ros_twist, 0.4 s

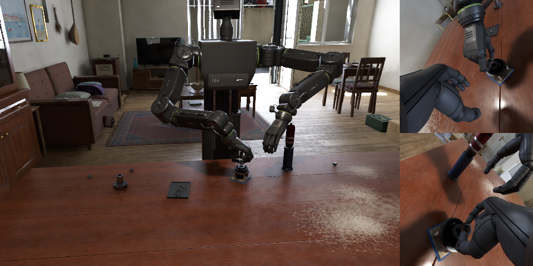R 493 -4 69, 1 0 -100, 16 99 0, 10, tips 14 24 90, 15 55 91, 5 38 53, -9 36 47, -18 35 43. L 500 110 133, -1 0 -100, -64 77 0, 44, tips 13 -11 104, 18 -68 105, 3 -67 105, -10 -68 102, -23 -69 92. Base. Camera 1563 -251 582, -94 7 -33, 8 100 -1

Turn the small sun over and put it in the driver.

right_twist: {linear: {x: 0.000, y: 0.000, z: -0.011}, angular: {x: -0.02, y: -0.24, z: 0.08}}
right_gripper: {position: 0.000}
right_thumb: {thumb_x: 0.000, thumb_y: 0.000, thumb_z: 0.000}
right_index: {index_x: 0.000, index_y: 0.000, index_z: 0.000}
right_middle: {middle_x: 0.000, middle_y: 0.000, middle_z: 0.000}
right_ring: {ring_x: 0.000, ring_y: 0.000, ring_z: 0.000}
right_little: {little_x: 0.000, little_y: 0.000, little_z: 0.000}
left_twist: {linear: {x: 0.000, y: 0.000, z: 0.000}, angular: {x: 0.00, y: 0.00, z: 0.00}}
left_gripper: {position: 0.044}
left_thumb: {thumb_x: 0.000, thumb_y: 0.000, thumb_z: 0.000}
left_index: {index_x: 0.000, index_y: 0.000, index_z: 0.000}
left_middle: {middle_x: 0.000, middle_y: 0.000, middle_z: 0.000}
left_ring: {ring_x: 0.000, ring_y: 0.000, ring_z: 0.000}
left_little: {little_x: 0.000, little_y: 0.000, little_z: 0.000}
cmd_vel: {linear: {x: 0.000, y: 0.000}, angular: {z: 0.000}}
